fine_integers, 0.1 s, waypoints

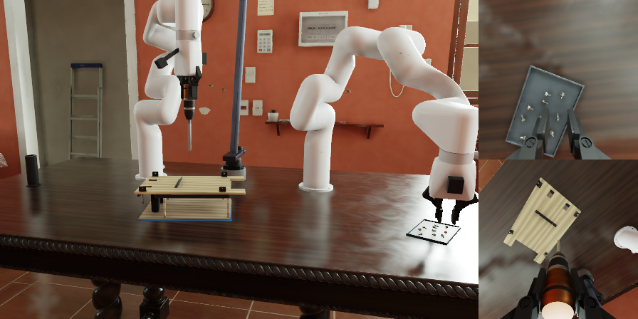R 333 -61 357, -1 -1 -100, -64 -77 1, 34. L 428 678 54, -17 2 -98, 12 99 0, 26. Camera 1505 368 386, -96 -22 -19, -22 97 1
33338,-6066,35688,29403,-10675,-99,3411,42838,67833,5383,-1769,-29629,-108,2600

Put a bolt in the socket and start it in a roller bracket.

33290,-6102,35746,29404,-10672,-100,2378,42763,67775,5247,-1811,-29632,-100,2600
